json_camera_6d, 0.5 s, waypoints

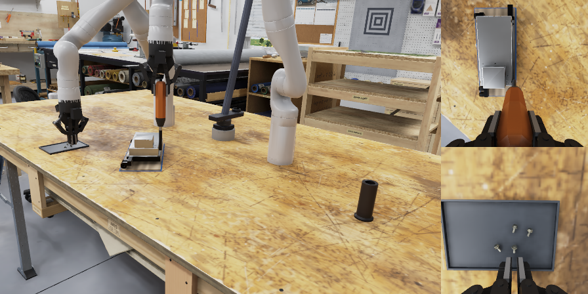R -546 -34 1325, -5 95 31, 66 -20 72, 6. L -192 -189 1152, -5 95 31, 99 2 12, 32. Camera 1203, 5 -95 -31
{"right": {"position": [-0.546, -0.034, 1.325], "rotation": [-0.746, -0.245, 0.619, 0.663, -0.198, 0.721], "gripper": 0.006}, "left": {"position": [-0.192, -0.189, 1.152], "rotation": [-0.109, -0.313, 0.943, 0.993, 0.018, 0.121], "gripper": 0.032}}

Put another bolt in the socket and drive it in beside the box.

{"right": {"position": [-0.547, -0.034, 1.325], "rotation": [-0.746, -0.245, 0.619, 0.664, -0.198, 0.721], "gripper": 0.007}, "left": {"position": [-0.194, -0.186, 1.151], "rotation": [-0.110, -0.313, 0.943, 0.992, 0.018, 0.121], "gripper": 0.000}}
